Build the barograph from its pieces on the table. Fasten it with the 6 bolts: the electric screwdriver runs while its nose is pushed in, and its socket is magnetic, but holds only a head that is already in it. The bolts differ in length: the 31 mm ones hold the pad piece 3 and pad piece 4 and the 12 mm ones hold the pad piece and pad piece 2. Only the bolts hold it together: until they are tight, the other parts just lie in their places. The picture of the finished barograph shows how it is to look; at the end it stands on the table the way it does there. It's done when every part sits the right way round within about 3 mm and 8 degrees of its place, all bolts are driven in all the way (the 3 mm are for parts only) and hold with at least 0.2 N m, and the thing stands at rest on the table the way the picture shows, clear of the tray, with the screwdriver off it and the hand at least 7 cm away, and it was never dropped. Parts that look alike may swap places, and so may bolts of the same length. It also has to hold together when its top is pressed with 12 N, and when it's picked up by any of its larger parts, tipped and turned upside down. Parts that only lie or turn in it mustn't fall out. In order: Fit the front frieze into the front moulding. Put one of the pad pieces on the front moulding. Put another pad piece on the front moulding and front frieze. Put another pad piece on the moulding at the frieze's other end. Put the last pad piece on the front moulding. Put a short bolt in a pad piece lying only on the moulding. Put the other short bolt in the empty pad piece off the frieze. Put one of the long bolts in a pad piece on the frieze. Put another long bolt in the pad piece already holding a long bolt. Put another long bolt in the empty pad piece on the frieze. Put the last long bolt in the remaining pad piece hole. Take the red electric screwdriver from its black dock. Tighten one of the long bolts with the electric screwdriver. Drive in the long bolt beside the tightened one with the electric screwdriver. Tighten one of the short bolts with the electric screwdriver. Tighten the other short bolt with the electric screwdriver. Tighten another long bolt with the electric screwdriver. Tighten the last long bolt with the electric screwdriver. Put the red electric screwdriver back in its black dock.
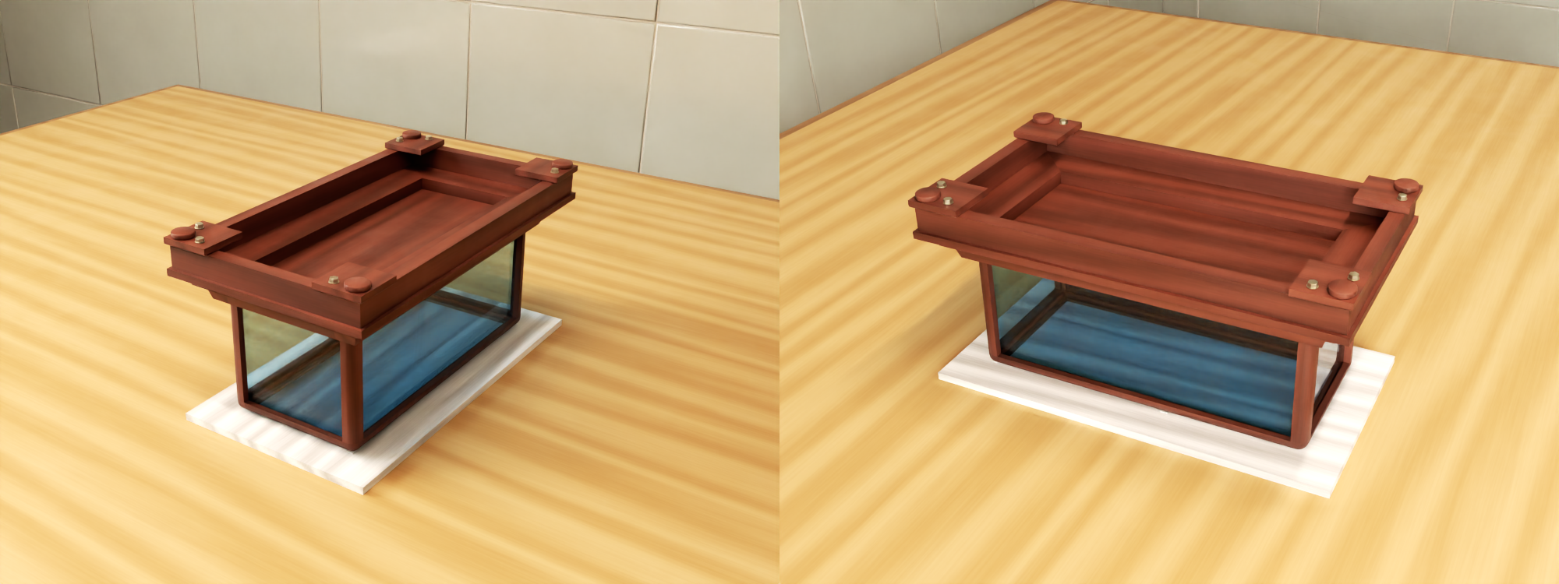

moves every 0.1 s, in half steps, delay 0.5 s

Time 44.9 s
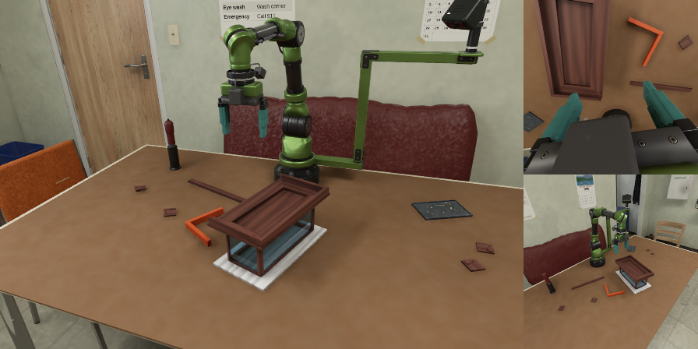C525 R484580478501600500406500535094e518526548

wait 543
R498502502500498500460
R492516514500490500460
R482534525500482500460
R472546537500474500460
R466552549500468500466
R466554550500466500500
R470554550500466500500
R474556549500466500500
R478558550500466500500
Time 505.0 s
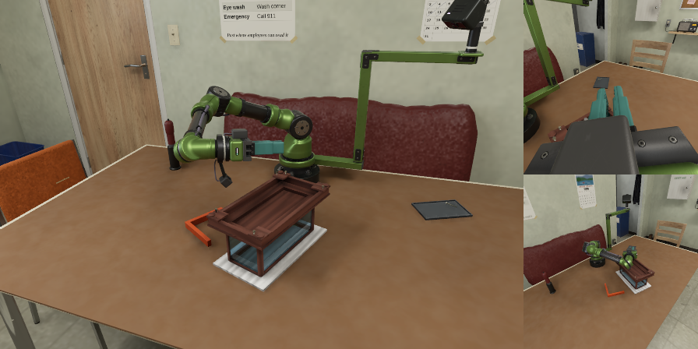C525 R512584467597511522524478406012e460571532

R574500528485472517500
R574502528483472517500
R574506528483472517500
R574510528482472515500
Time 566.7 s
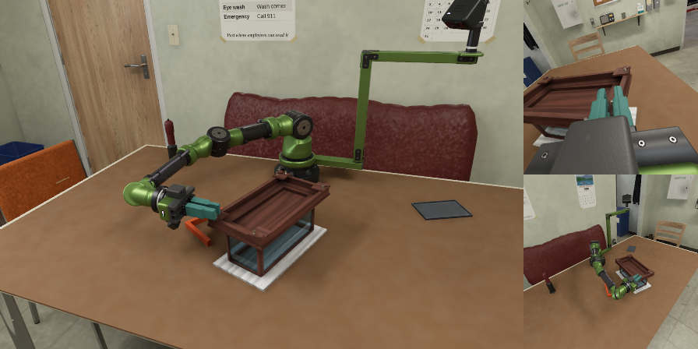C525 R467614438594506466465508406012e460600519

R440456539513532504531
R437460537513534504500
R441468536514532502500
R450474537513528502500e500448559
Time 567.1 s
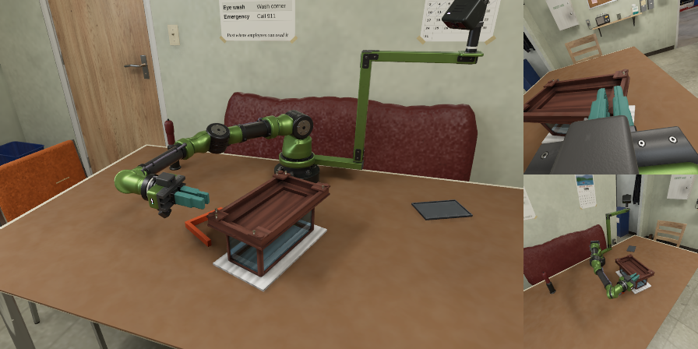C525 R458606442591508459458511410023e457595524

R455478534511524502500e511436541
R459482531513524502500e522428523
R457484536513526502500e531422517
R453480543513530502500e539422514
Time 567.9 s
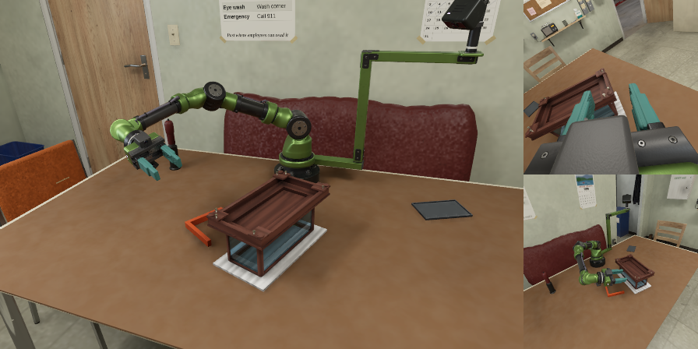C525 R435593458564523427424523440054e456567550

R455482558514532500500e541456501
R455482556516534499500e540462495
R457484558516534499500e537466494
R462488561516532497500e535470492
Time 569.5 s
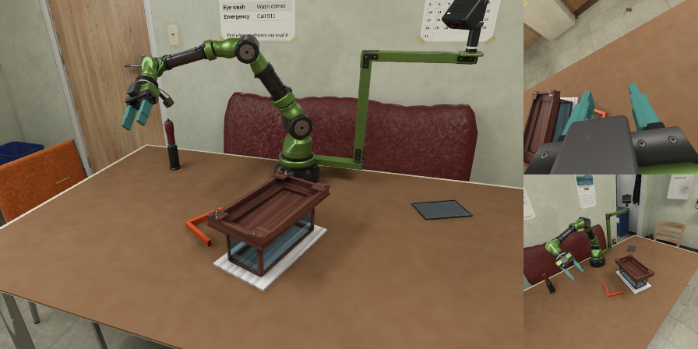C525 R398582513482562424417532546054e486535552

R489504579515532491500
R491510575513534492500
R492514574513534492500
R497514576513534492500
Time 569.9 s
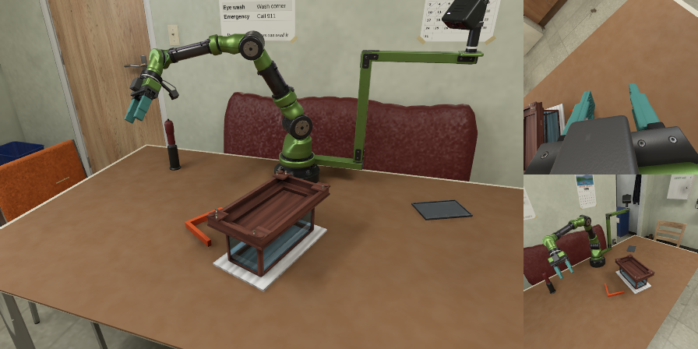C525 R394583529467571438434530569054e490533553

R500512573513534492500
R504514572512534490500
R509516574512532490500
R509520578512532490500
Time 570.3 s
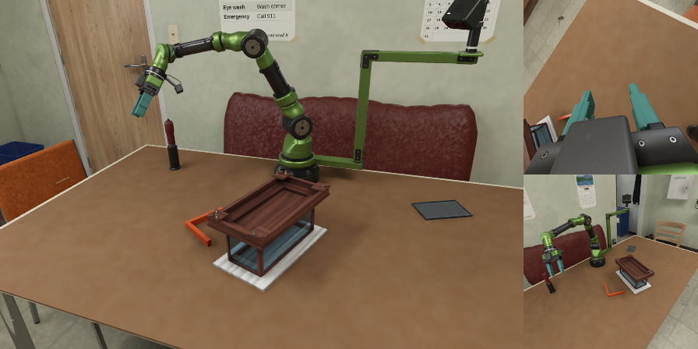C525 R392584546458579455456525586054e491532554

R512520579512534488500
R513522577512534488500
R515524573510534490500
R516528570510534488500
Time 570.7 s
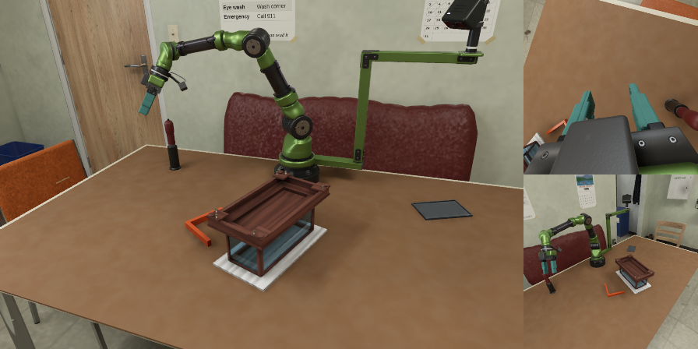C525 R392588565455586477484518597054e492532554

R520532570510534488500
R522538571510532488500
R520550557508526490500
R515566540505518493500
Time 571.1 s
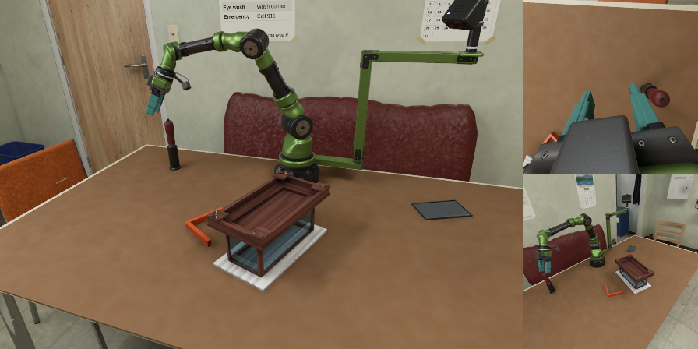C525 R395593582459591496511510599054e490533553

R508566521503510495500
R501552506
R498532500
hold
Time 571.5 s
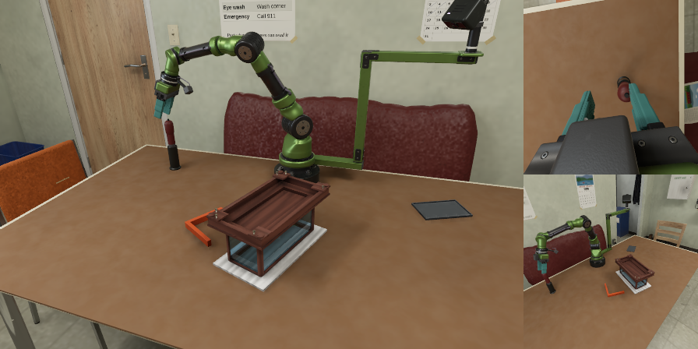C525 R399601595466594509531502595054e486536551

R500502500
hold
hold
hold
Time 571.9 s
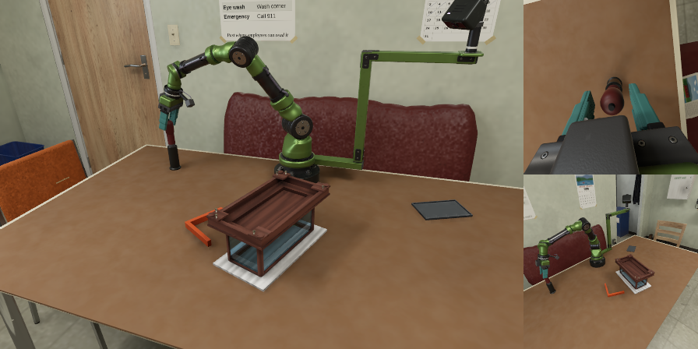C525 R400613597468594512536500593054e482538551

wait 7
R500502500
R500516500
R500530500
R498532502
R500528502
R500522498
R502516498
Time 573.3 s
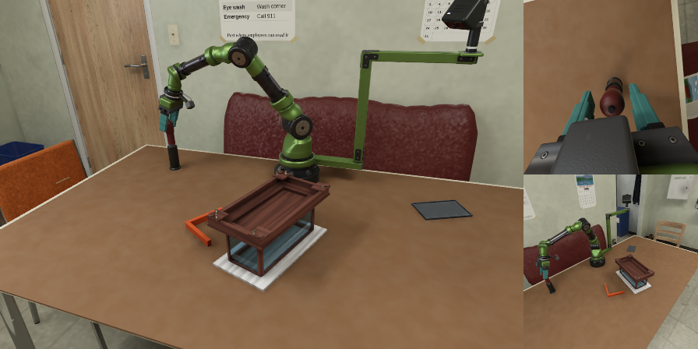C525 R400614597468594512536500593054e481539551

R502508500
hold
hold
R500500500500500500460
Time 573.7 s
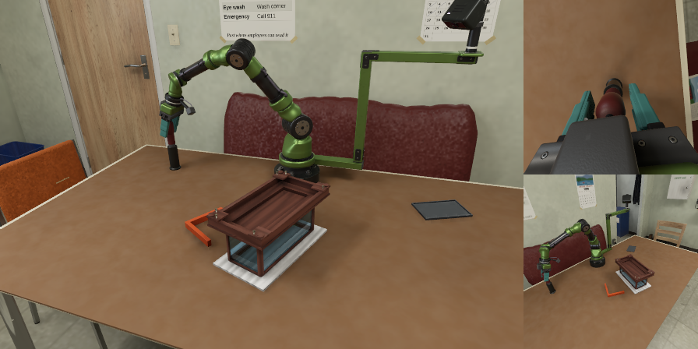C525 R400621597468594512535500594054e479540551

R500500500500500500460
R500500500500500500460
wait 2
R500500500500500500460
R500500500500500500490
R500500500500500500490
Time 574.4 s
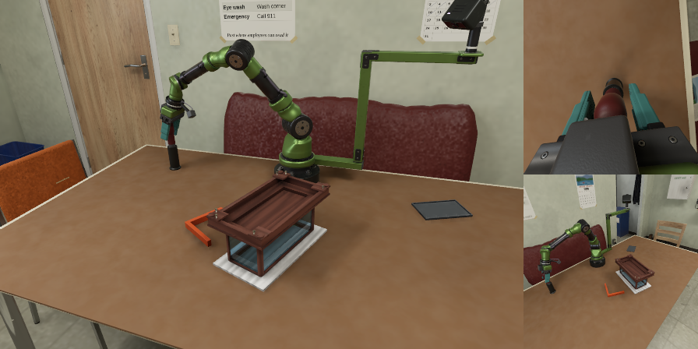C525 R400622597468594512536500593054e479540551

R500496500500500500490
R500488500
R500474500
R500462500
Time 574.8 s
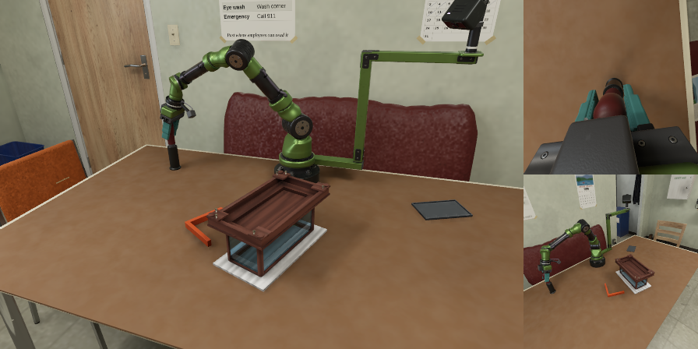C525 R400622597468594512536500593039e479540551

R500448500e513492494
R499432496
R502426498
R502430500
R502440502
R500452502
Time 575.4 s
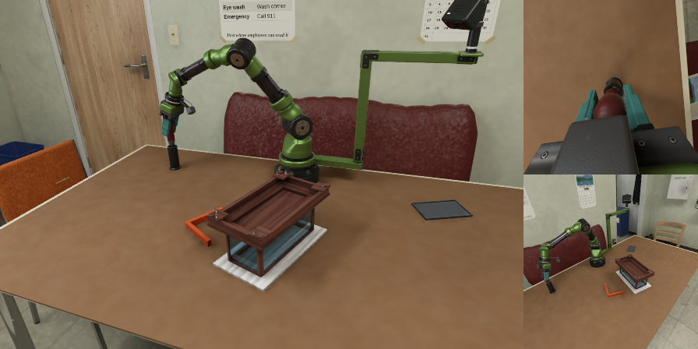C525 R400614597468594512536500593039e481539550

R498468502
hold
R500496500
hold
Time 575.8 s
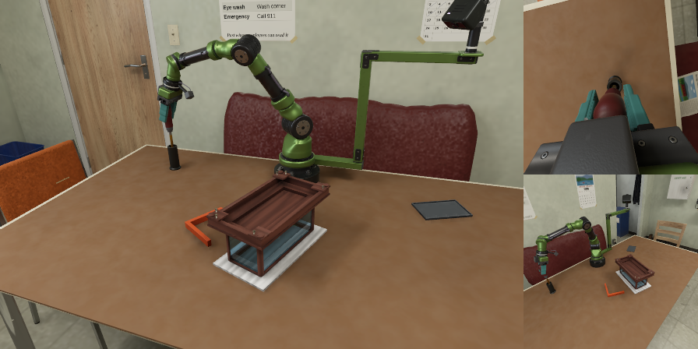C525 R400599597469594512535500593039e485536551

hold
hold
hold
hold
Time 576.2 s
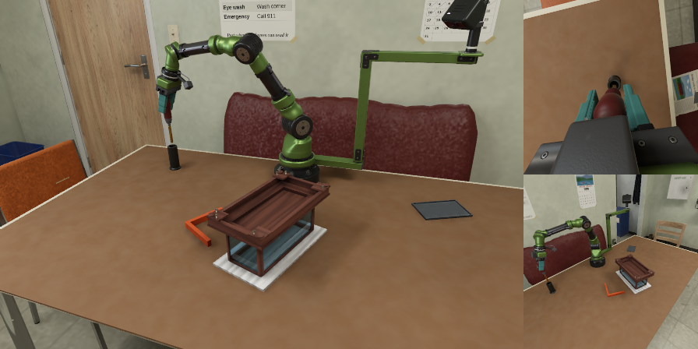C525 R400595597468594512536500593039e486536551

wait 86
R510500490
R524498476498500498500
R542494460497498496500
R560490447497498496500
R568488438497498496500
R570486435495498495500
R568486438497496494500
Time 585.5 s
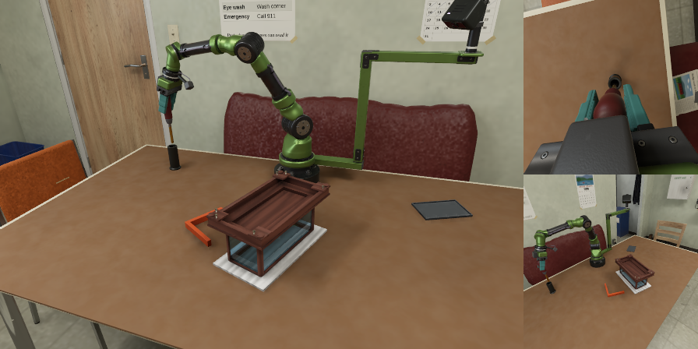C525 R403595595469594511535501594039e489534551

R563490442497496494500
R561492443
R561490441499498496500
R566488436499498496500
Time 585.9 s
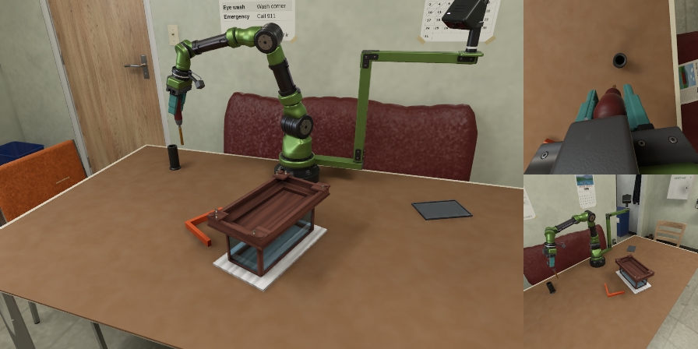C525 R417593582471595509534502594039e507527553

R574486433499498496500
R577484430
R579486426500498498500
R579486426502496498500
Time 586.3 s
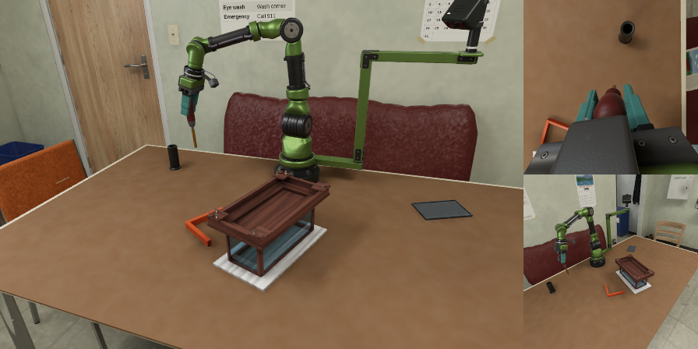C525 R433590568474596507531501595039e523525571

R579484428
R577482430502498498500
R573480429
R573480429500498500500e499502508
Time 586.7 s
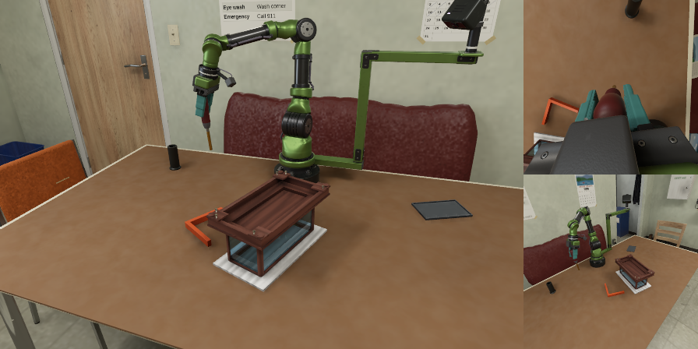C525 R450588552475597507530501595039e533528583

R577482428500496500500
R581486427502496500500
R583488427502498502500
R581488427501498504500
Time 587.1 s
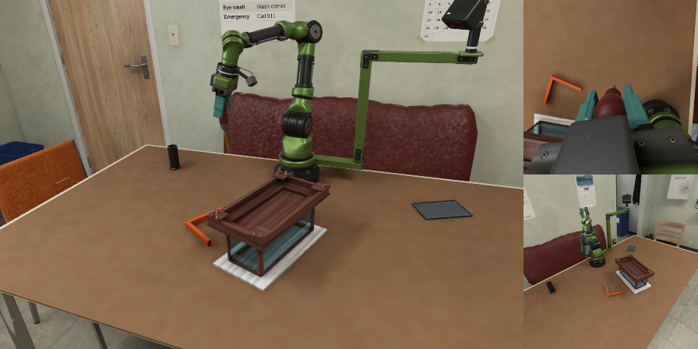C525 R464584539475597508528499596039e536529587

R579486428501496504500
R577486426500496502500
R572486425498498502500
R565486430499498504500
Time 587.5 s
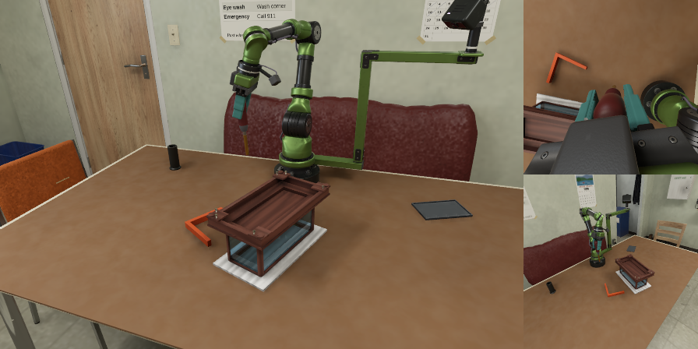C525 R482581523474596509526498597039e535529586

R557486442499496504500
R543496456
R529510471500498502500
R515512483
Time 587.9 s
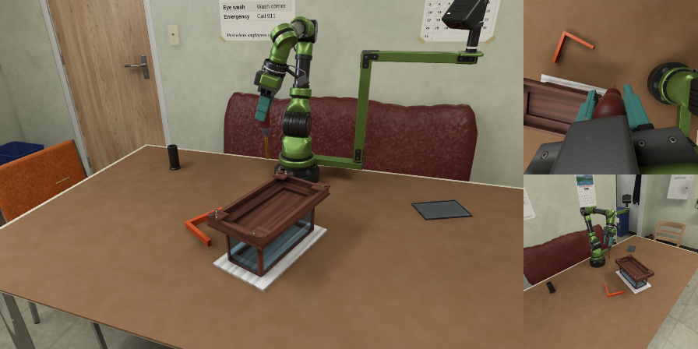C525 R500578506470595508524499597039e533527579

hold
R502500500
hold
hold
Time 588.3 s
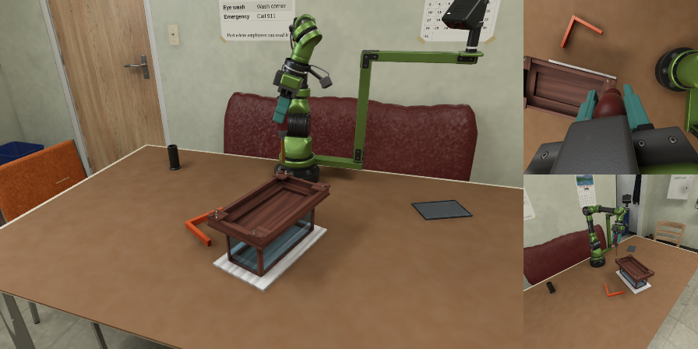C525 R508578498468594508522500597039e530525572

hold
hold
hold
hold
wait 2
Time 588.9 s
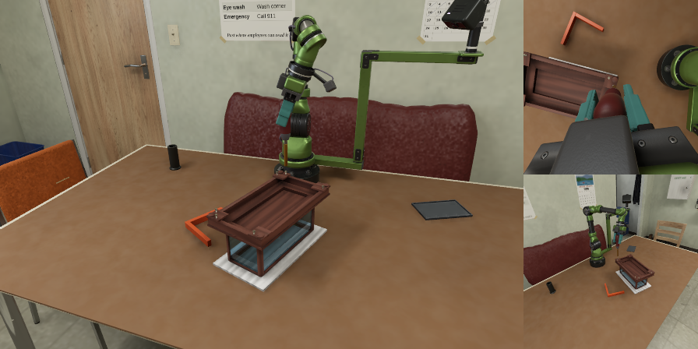C525 R509579497467594508522500598039e530525571

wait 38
R502502498498500500500
R502508498498500502500
R502510500
R500510498
R500510498
R500508498
R500506500
R502506502
R502504502
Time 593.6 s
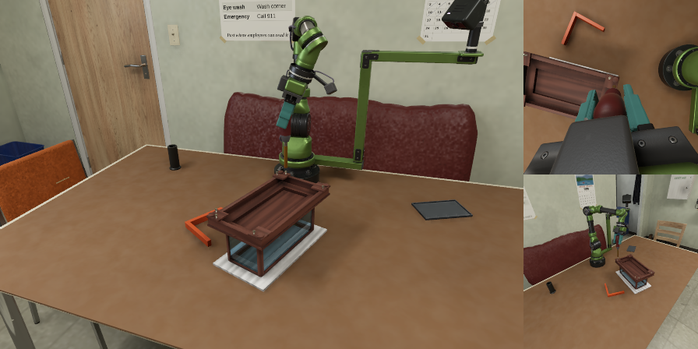C525 R509581497466594507522501598039e530525571

R502504500
R500506500
R500508500
R500510500
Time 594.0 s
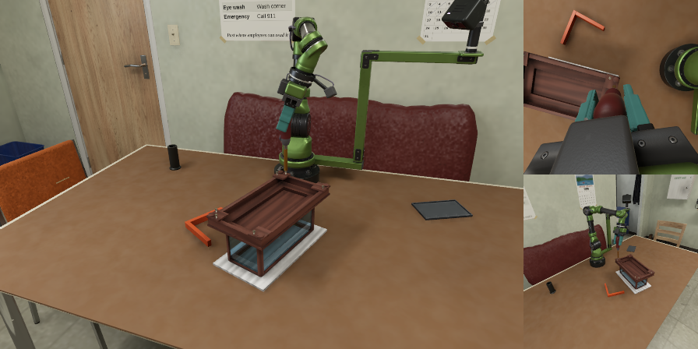C525 R509583497466594507522501598039e530525571

R500508500
R500508500
R500510500
R500510500
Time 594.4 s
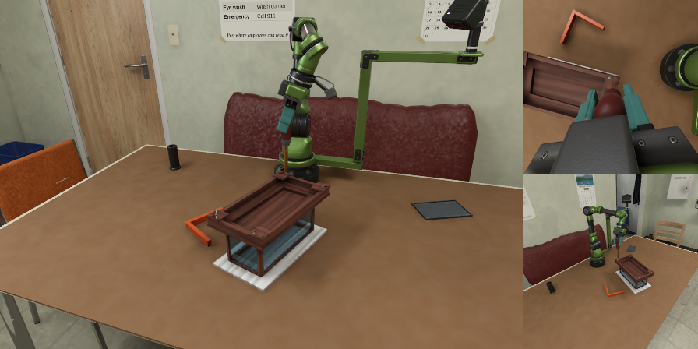C525 R509584497466594507522501598039e530525571

R498508500
R498508500
hold
hold
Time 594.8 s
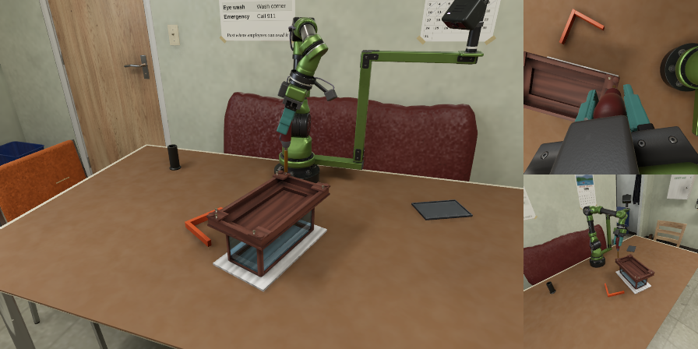C525 R509585497466594507522501598039e530525571

hold
hold
hold
R500508500
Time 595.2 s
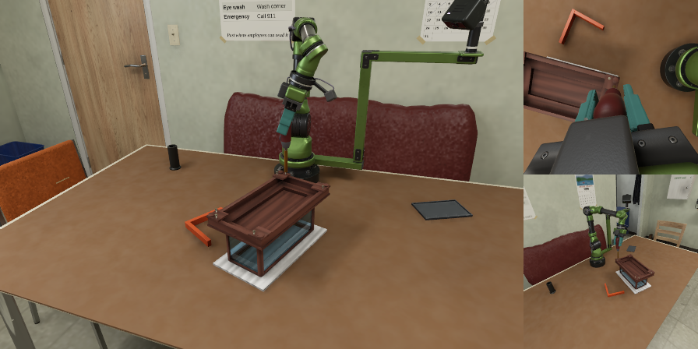C525 R509585497466594507522501598039e530525571

hold
hold
hold
hold
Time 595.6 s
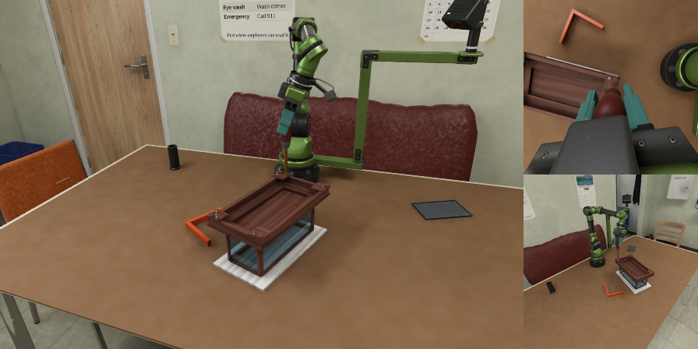C525 R509585497466594507522500598039e530525571

hold
R498508500
R498510500
hold
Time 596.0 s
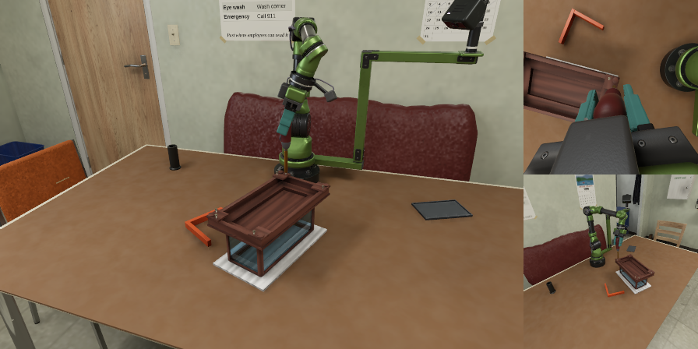C525 R509585497466594507522500598039e530525571

hold
R500510498
hold
hold
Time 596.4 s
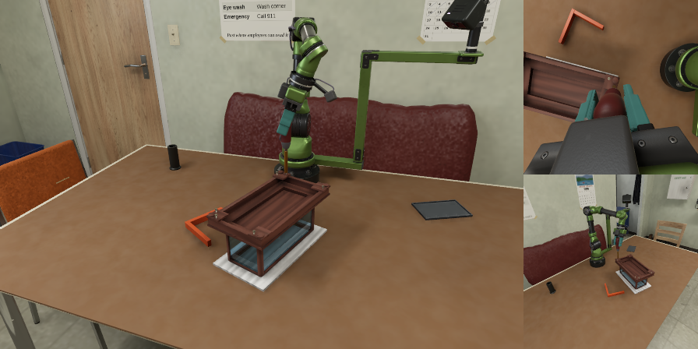C525 R509585497466594507522500598039e530525571

hold
hold
hold
hold
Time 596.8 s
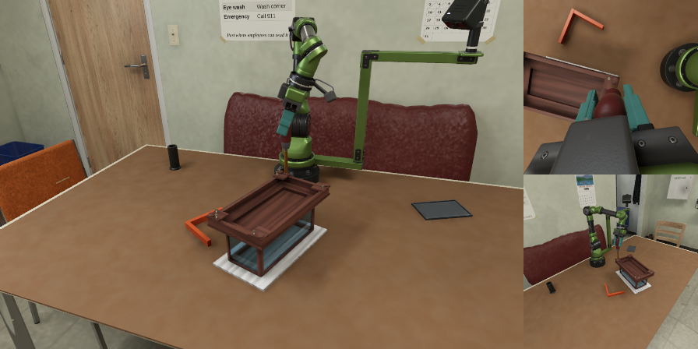C525 R509585497466594508522500598039e530525570

R500508500
R500508502
hold
hold
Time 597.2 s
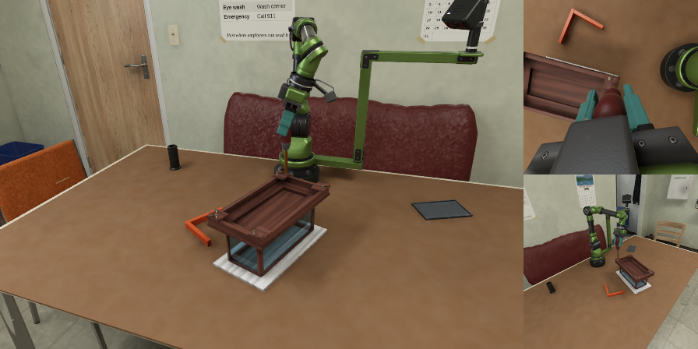C525 R509585497466594508522500598039e530525570

R498506500
hold
hold
R500508500
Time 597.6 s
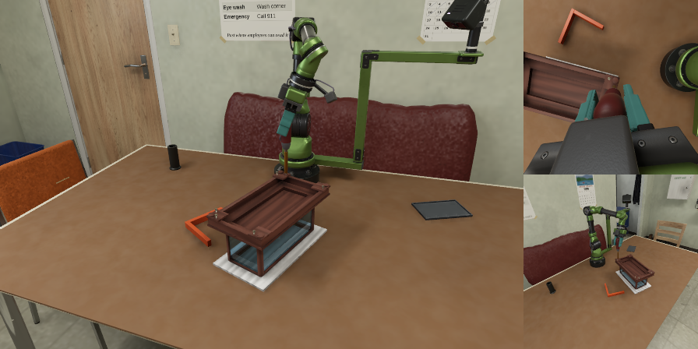C525 R509586497466594507522500598039e530525571

hold
R500508500
hold
hold
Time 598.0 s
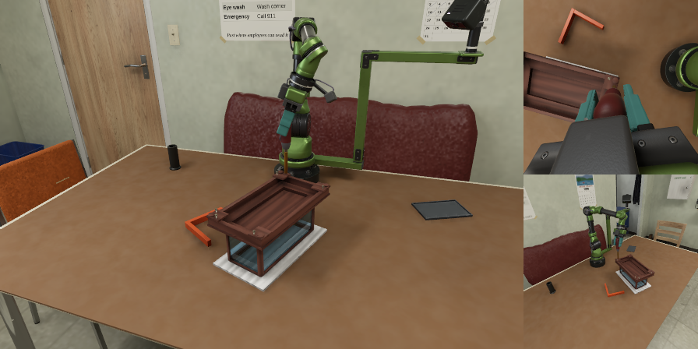C525 R509586497466594507522500598039e530525571

hold
hold
hold
hold
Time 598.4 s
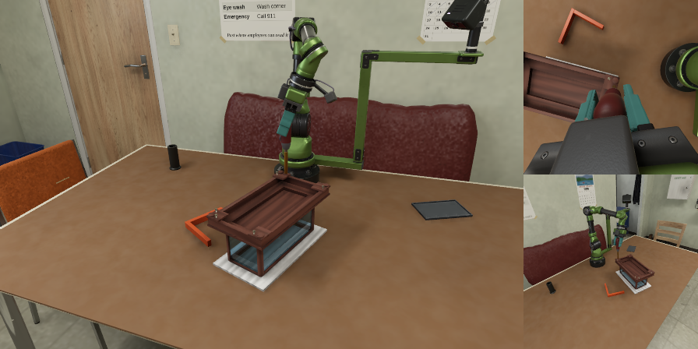C525 R509586497466594507522500598039e530525571

R500508502
hold
R500508500
hold
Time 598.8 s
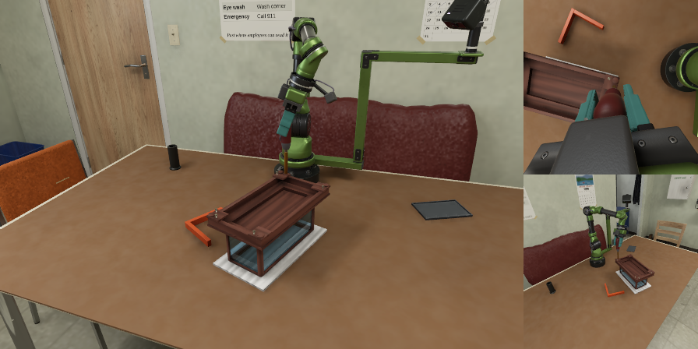C525 R509586497466594507522500598039e530525571

hold
R500508500
hold
R500508500
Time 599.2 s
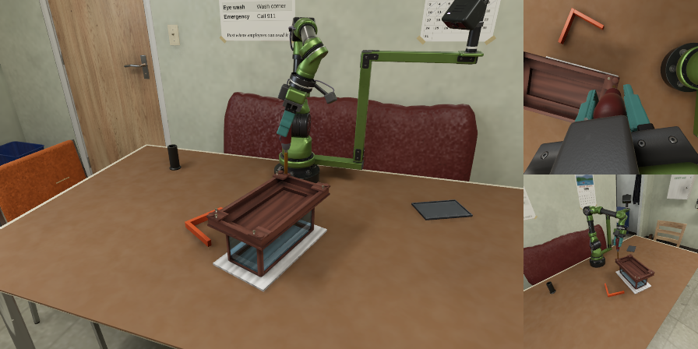C525 R509586497466594507522501598039e530525571

hold
hold
R498508500
hold
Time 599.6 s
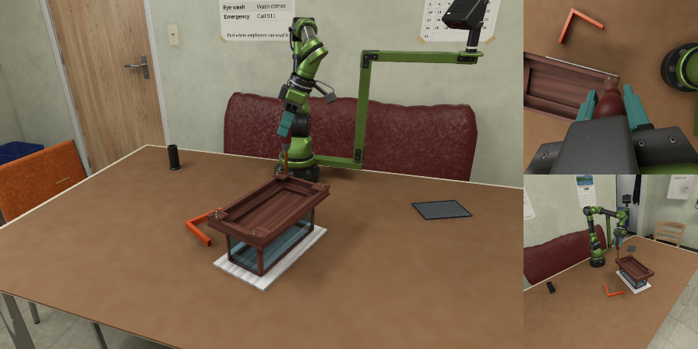C525 R509586497466594507522501598039e530525571

hold
R500508500
hold
hold
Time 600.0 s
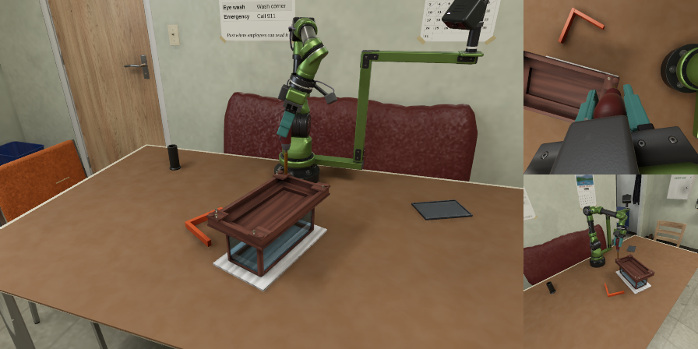C525 R509586497466594507522501598039e530525571

hold
hold
hold
hold
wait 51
